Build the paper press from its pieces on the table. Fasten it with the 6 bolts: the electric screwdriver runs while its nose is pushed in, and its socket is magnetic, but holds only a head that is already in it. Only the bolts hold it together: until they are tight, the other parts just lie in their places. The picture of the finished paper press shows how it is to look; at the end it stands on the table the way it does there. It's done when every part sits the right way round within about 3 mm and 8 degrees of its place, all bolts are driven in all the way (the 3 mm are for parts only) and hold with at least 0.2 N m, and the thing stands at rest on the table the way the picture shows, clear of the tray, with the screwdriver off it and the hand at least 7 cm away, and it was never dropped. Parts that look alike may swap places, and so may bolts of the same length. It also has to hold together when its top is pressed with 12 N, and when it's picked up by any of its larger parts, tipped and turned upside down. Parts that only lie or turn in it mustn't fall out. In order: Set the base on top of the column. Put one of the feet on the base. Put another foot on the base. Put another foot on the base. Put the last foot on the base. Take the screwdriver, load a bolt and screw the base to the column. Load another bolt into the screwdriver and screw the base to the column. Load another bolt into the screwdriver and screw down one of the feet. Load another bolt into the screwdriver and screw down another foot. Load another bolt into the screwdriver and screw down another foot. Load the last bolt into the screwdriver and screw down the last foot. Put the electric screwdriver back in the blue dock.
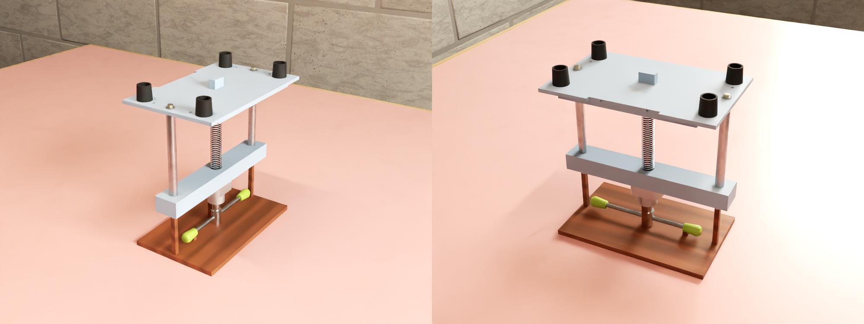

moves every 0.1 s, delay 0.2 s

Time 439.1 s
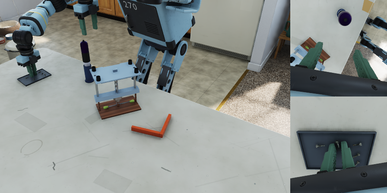C536 R349693566500600500549500587013e378614634 L438624546501600500550499586066e505570510

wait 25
R500500500500500500487
hold
hold
hold
hold
hold
hold
hold
hold
hold
hold
hold
hold
hold
R500497500
R500492500 L499500501
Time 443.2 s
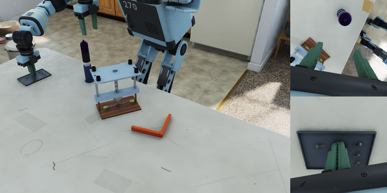C536 R349693566500600500549500587002e378614634 L438624546501600500550499586066e505570510

R500487501 L497501503
R500484501 L493504507500500501500
R500484500 L489507510
R500488500 L487508512
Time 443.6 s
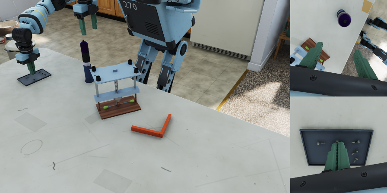C536 R350688567500600500549500587002e376612636 L436624548501600500550500586066e504570511

R500494501 L488507511
R500498500 L492505508
L497503503
hold
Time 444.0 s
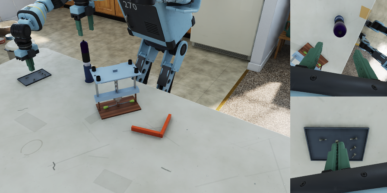C536 R349685567500600500549500587002e375611637 L431627552501600500550500586066e498572514

L500500500
hold
hold
hold
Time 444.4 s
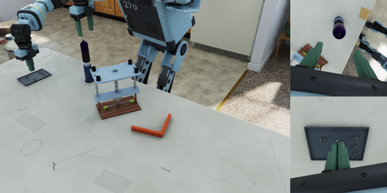C536 R349685567500600500549500587002e376611637 L431628552500600500550500586066e498572514

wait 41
L500501500
L499502500
L497504501500500500495
L493510503
L490517504500500500493
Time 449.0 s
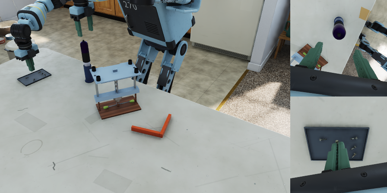C536 R349685567500600500549500587002e376611637 L431628552500600500550500586065e498573514

L490524504
L492529503
L496534501e495516501
L499535500500500501500
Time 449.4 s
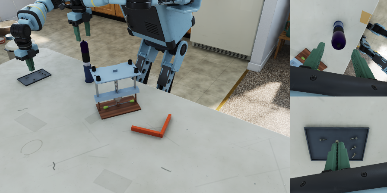C536 R349685567500600500549500587002e376611637 L427638554501600500550500586058e493578516

L500532500
L500527500
L500520500
L500513501
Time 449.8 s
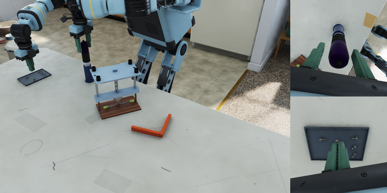C536 R349685567500600500549500587002e375611637 L426652554500600500550500586058e493586516

L500506501
hold
L500500500
hold
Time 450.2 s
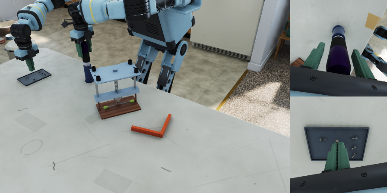C536 R349685567500600500549500587002e375611637 L426656554500600500550500586058e492588516

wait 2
L500500500500500500460
L500500500500500500460
L500500500500500500460
L500500500500500500460
hold
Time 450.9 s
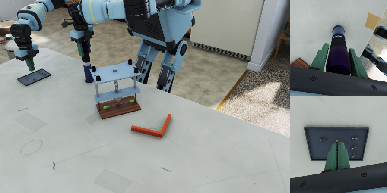C536 R349685567500600500549500587002e375611637 L426656554500600500550500586037e492588516

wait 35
R501499500500499501500
R504496499501496502500 L500498500
R511492496502491504500 L501492500
R521486493503484508500 L501481500e502487500
R530483490504478512500 L501470500
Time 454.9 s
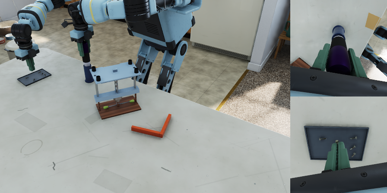C536 R351684566498600501545500589002e375610637 L426655554500600500550500586037e493587516

R537485488504474514500 L501464500
R541491487503473514500 L501464500
R540492484501472515500e502491489 L500461499
R540492484499472515500 L502460496e506478500
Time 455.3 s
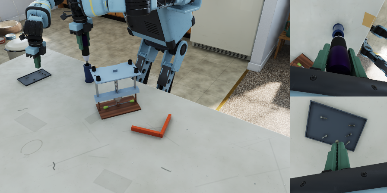C536 R365678562479598502512501599002e375605635 L427643554500600500550500586037e494580516

R542493485498472515500 L508460489
R542493484496472514500 L515461482
R541495483495472514500 L522468475
R538493482493473514500 L525471470e531486484
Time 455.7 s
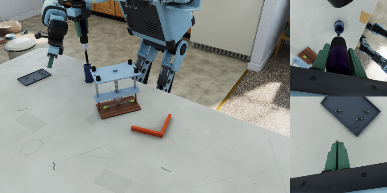C536 R382674555459590487470500595002e377602630 L429626551500600500550500586037e499571514

R539493482491472513500 L526473466
R540492482489472511500 L527475465
R540492481489472510500 L528478465
R540493481488472509500 L527483466e533494489
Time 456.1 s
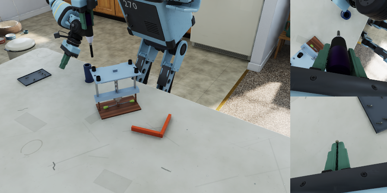C536 R399671547453578458433500575002e379603625 L440614537500600500550500586037e513567507

R540493481487472508500e501503495 L523489470
R541491481485472506500 L517493478e521499494
R541492482485472505500e499509500 L510499489
R539486480484472504500 L503494496
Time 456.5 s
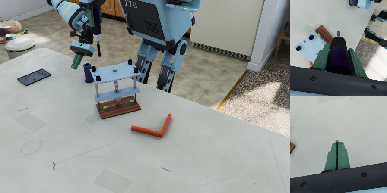C536 R417668538468562428409500540002e380605623 L451608524500600501550500586037e525567502

R541487480484471502500
R542491482485472499500 L501505499
R539484480484472498500
R536481481485472497500
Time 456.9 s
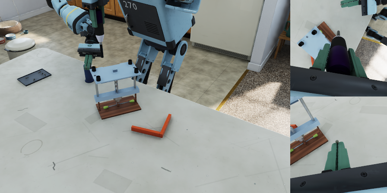C536 R435663530501541409400501499002e381608624 L452608522500600500550500586037e527565502

R531480484486474496500 L500498500
R522483488489480496500
R511489493494488497500
R503494497497494498500
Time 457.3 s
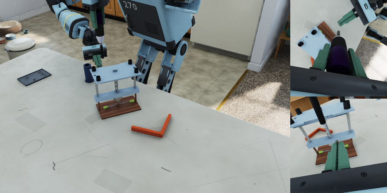C536 R451655522539520410408500460002e382619627 L453608521500600500550500586037e527565502

R501497499498497499500
R500499500
hold
hold
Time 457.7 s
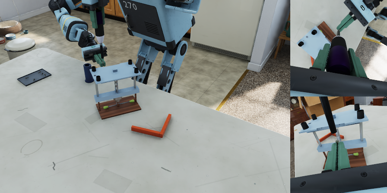C536 R453653521548515413412500452002e383623629 L453607521500600500550500586037e527565502

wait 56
L499500501
L499501501
L499503500
L500506500
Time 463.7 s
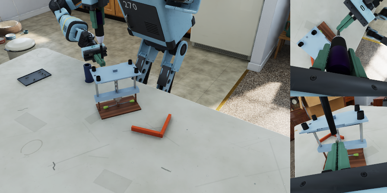C536 R453653521547515413412500452002e383623629 L452608521500600500550500586037e526565502

L500510501
R500499500 L500511501
L500509500
L501507500
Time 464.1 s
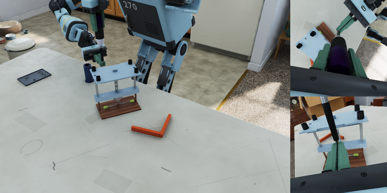C536 R453653521547516413412501452002e383623629 L452612522500600500550500586037e526567502

L501505500
L500502500
L500499500
L500497501
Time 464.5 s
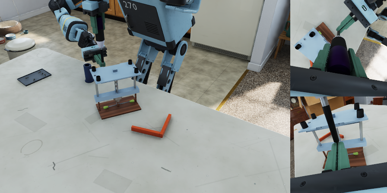C536 R452653521547516413412500452001e383622629 L452613521500600500550500586037e526568501

hold
hold
hold
hold
hold
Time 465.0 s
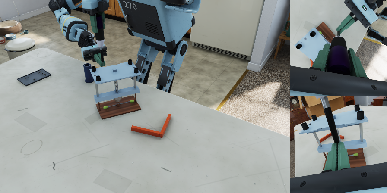C536 R453653521547516413412500452002e383623629 L452612521500600500550500586037e526568501

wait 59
R501499500500500500514
R501500500500500500512
L500499500
hold
R500500501
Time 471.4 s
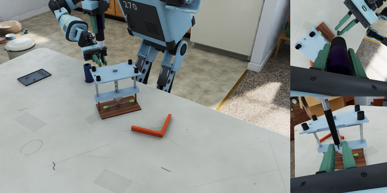C536 R453652521547516413412500452014e383622629 L452613522500600500550500586037e526568501

R499500501 L500497500
R499500502 L500495500
R495498506501498500500 L501489500
R491496511502496501505 L503480499
R482492515505490504500 L510472496
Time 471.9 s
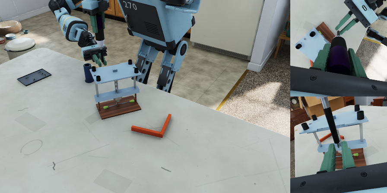C536 R453652522548516414412501452014e382622630 L452612521500600500550500586037e526567502

R472489519509483507500 L520468491
R463491521511479510500 L530473486
R458497522511476511500 L538481482
R456502524511475512500 L543491479e542502495
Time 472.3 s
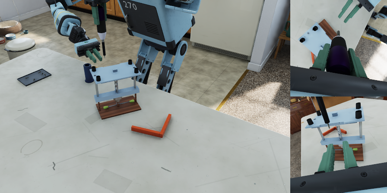C536 R443649529561527426423500437019e376613638 L458600519500600500550500586037e534563501

R454505525511474514500 L544498478
R454507523509473515505 L543505479
R455512523508473516500 L540512481
R455511521506473517500 L530510485
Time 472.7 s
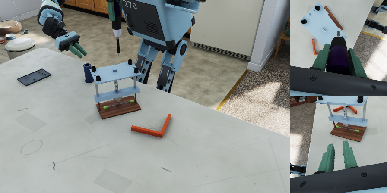C536 R424650539575550457451499413019e375607637 L477597510499600500550500586037e553566499

R455511521505473517500 L516506492
R455513521503474517500e507485476 L506503497
R454514521501474518500 L501501499e502499501
R455515521499473518500 L501500500
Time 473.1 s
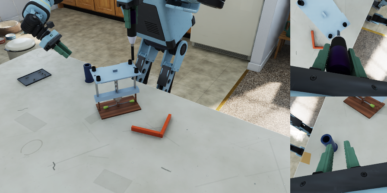C536 R404655548571570492489499401024e378601627 L487602504499600500550500586037e561571499

R455515520498473518504e506491488 L501498500500500500500
R455516519496473518500
R457518519494473517500
R458521520493473516500
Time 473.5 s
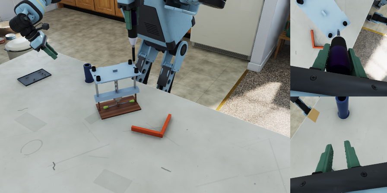C536 R385661557549586513528499404028e379597623 L488602504500600500551500586037e562569500

R459519519491474516500
R462521519489474515500
R464524518488474513503
R469525515488476511500
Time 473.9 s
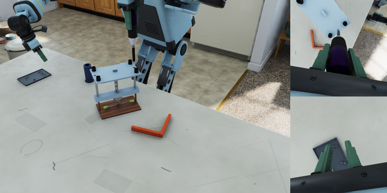C536 R367670566521597516563499422028e375597631 L488602504500600501551500586037e562570500

R476524512489480509496
R485518508492486506500e495503518
R493509504496493503500
R498503501498497501500
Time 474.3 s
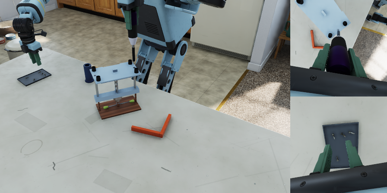C536 R355680572502600503585500448026e372599641 L488602504500600501551500586037e562570500

R499502501
R499501501
hold
L500499500
